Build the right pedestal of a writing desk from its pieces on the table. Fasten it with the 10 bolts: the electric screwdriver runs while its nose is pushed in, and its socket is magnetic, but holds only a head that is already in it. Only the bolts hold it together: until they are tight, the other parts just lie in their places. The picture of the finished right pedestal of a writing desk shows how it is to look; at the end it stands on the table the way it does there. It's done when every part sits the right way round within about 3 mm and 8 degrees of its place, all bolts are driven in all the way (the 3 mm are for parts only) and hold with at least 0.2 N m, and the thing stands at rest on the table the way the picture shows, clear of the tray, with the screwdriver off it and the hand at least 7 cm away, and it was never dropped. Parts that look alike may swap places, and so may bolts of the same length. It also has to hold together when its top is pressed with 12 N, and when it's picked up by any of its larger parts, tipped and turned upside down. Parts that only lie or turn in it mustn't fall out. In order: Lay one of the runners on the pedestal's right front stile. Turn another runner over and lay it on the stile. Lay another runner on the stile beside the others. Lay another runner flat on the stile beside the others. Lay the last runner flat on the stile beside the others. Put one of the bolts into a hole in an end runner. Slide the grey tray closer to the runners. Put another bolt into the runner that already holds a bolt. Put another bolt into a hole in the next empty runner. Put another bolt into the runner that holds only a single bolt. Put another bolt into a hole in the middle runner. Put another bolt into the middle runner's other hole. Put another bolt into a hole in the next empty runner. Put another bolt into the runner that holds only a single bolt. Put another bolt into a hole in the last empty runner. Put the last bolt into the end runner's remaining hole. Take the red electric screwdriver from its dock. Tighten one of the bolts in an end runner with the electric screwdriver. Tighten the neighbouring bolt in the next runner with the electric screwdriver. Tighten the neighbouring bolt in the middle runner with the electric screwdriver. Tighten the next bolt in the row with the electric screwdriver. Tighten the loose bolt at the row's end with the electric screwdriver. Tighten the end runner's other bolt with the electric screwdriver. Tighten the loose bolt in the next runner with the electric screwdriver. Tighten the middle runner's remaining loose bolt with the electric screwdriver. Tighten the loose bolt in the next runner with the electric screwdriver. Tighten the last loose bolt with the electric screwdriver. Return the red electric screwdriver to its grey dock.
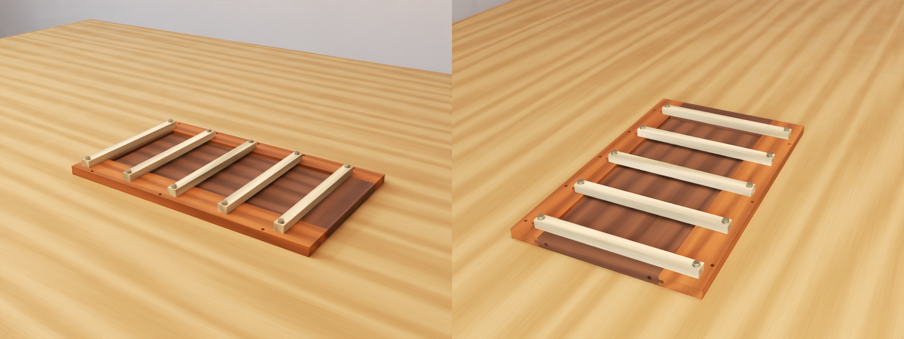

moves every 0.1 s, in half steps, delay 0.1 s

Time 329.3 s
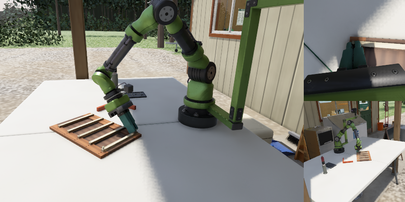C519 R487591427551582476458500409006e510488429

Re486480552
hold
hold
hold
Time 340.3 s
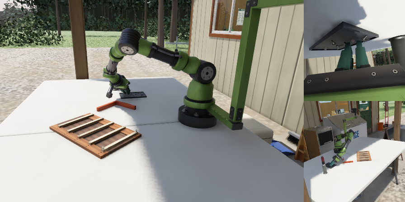C519 R468592551530564571408500539012e482514452

R500508500
R500506500500500500488
hold
R500500500
hold
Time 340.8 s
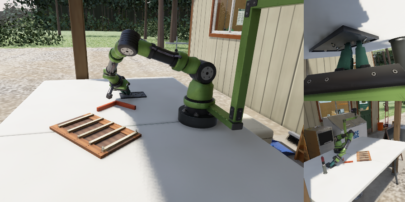C519 R468593551530564571408500539012e481515452

hold
hold
hold
hold
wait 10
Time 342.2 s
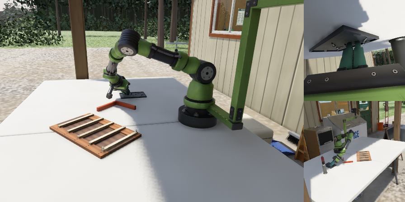C519 R468593551530564571408500539006e481515452

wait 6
R500498500
R500492500
R498484498
R496476491499498496500
R491474476494492489500
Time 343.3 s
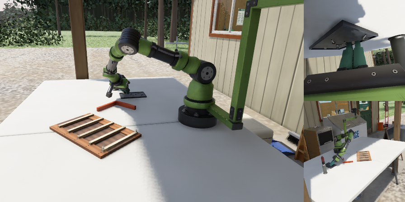C519 R467590550530564571408500539006e482514451

R480478455489484484500
R472486433485476475500
R466490414480470467500
R460494402477466463500
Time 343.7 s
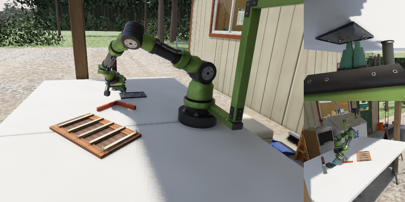C519 R463586539530566569405517525006e485508448

R459496400477464463500
R461498400477464463500
R467500400475462462500
R471502400475462462500
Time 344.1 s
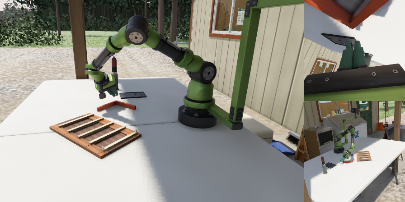C519 R454585518531569566411545494006e489504442

R473504399474460464500
R477502400472458464500
R480498396472458464500
R480496396474458464500
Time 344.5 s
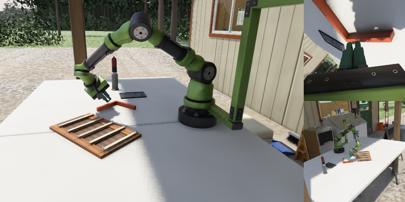C519 R449586496530573561433562459006e492501439

R481498398474456464500
R486502397472456464500
R488504394472456466500
R491504392474456466500
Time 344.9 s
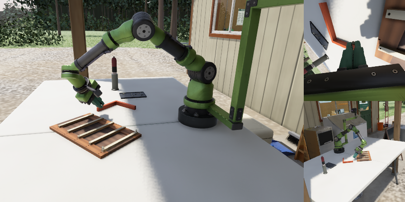C519 R446585473531577556469564430006e494501436

R493502393474454468500
R495500393474454468500
R496500395473454470500
R502500396473456470500
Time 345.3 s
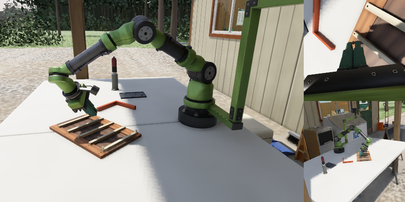C519 R444586450532580552510552415006e494503433

R506498397473456470500
R510500398475454473500
R512500396474454475500
R512502396474456475500
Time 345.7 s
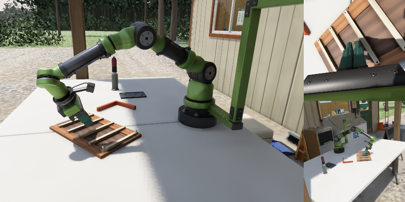C519 R446585428532582547547529417006e494507429

R512502398474458477500
R513504413478462479500
R512508431483470484500
R507510454490480490500
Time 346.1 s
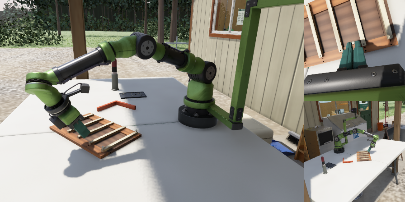C519 R448586408533585542573506432006e494515423

R503510476495490495500
R500506490
R501504496
hold
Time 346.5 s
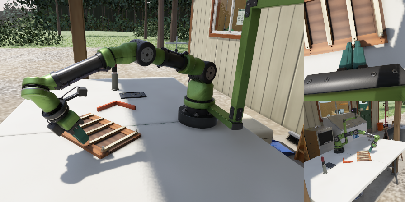C519 R449588403533585541578501437006e493520421

hold
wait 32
R502500502
R505500505498500500500
R509502508
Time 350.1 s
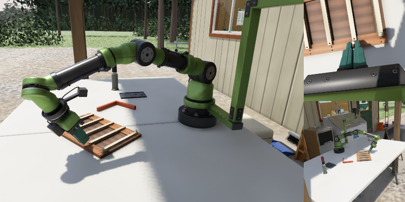C519 R449588403533585541577501437006e493519421

R510504510500498500500
R508502510500498500500
R505502503
R500504500
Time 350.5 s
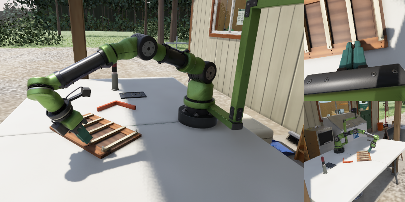C519 R451588405533585541578500438006e494515422

R500504500
hold
hold
hold
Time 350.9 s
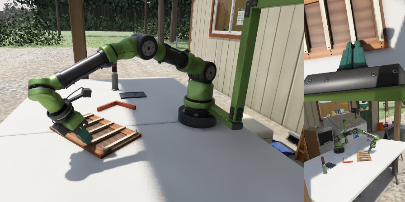C519 R451589405533585541578500438006e494515422

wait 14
R500502500500502500500
hold
R500502500
R500502500
R500504500
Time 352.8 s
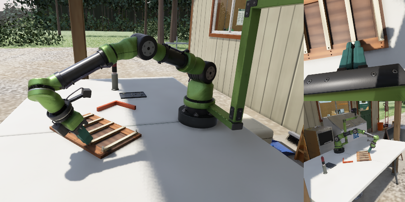C519 R451589405533585541578500437006e494515422

hold
R500502500
R500502500
R500504500
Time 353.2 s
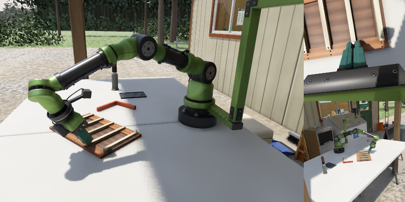C519 R451590405533585541578500437006e494516422

hold
R500504500
R500504500
R500504500
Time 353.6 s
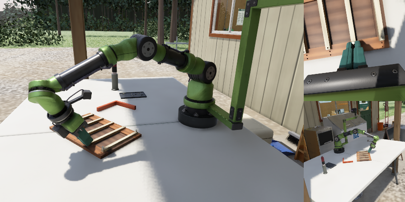C519 R451590405533585541578500437006e494516422

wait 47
R500500500500500500514
R500500500500500500507
hold
hold
hold
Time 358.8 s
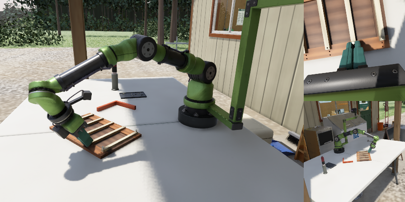C519 R451591405533585541578500437006e494516422

hold
hold
R500498500
R500494500
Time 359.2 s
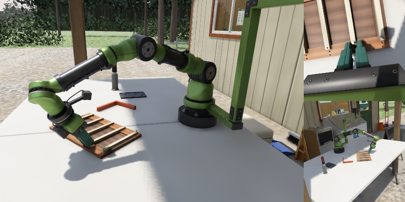C519 R451591405533585541578500437013e494516422

R500484502
R499476504500502500503
R501472515502508502500
R500474533507516505500
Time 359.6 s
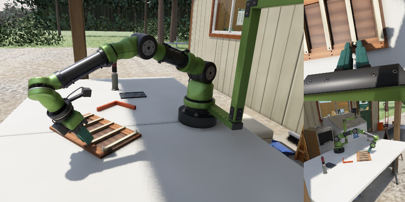C519 R451588405533585540577500436013e494515422

R497478556512526511500
R497486579518536514496
R495492595521542516500
R496496603523546519500
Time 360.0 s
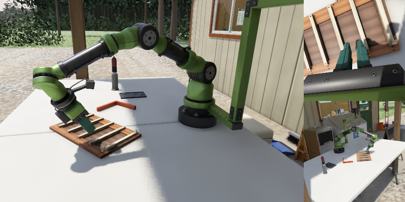C519 R451583416534584541564511424016e495507426

R496496603523548519506
R494494603525548519500
R496494601525546519500
R503496600527546520500
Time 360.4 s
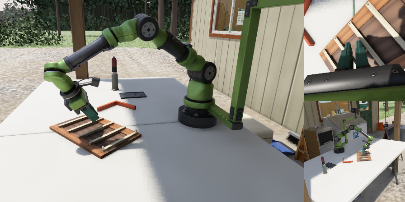C519 R450582438538582543531532411012e496501433

R509496600528548522500
R513494598528550522500
R519494600530550524500
R523496598530550524500
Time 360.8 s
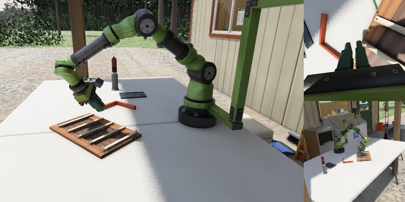C519 R451581460541579545493552415012e496497437

R528500597532550525500
R528502597532550525500
R528502597533550527500
R529500600533550527500
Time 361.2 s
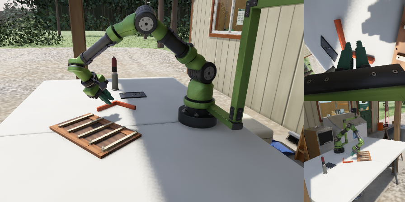C519 R457581481544577547453564439012e496495441

R532500598535550527500
R534502596535550527500e487514504
R538504595535548527500
R541506594535546527500
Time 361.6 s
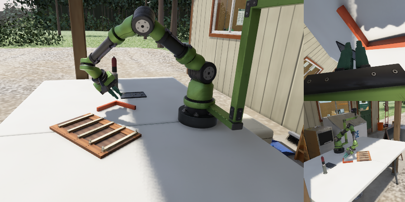C519 R464582502547573550424562479012e494497443

R545510592537546528500
R550510589537546528500
R552510586535544529500
R553510584535542529500
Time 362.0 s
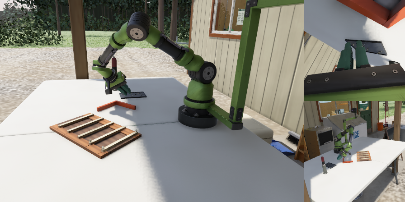C519 R473583522550569552414545523012e490501445

R553512582535540527500
R553514582535540527500
R545514572530534524500
R533516558525526519500
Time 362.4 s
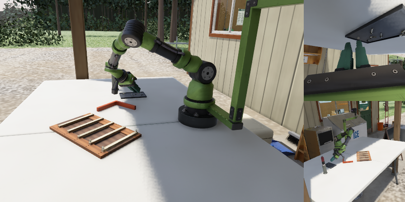C519 R485586540552566554420516557012e485508450

R521514539516516511500
R510512520507508505500
R503506507504502503500
hold
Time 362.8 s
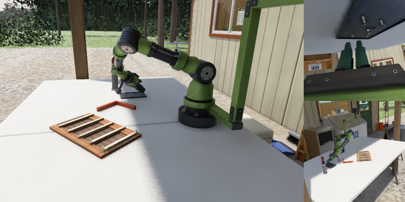C519 R490589550553564555428501569012e481514454

hold
hold
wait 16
R500502500
R502504500498502500500
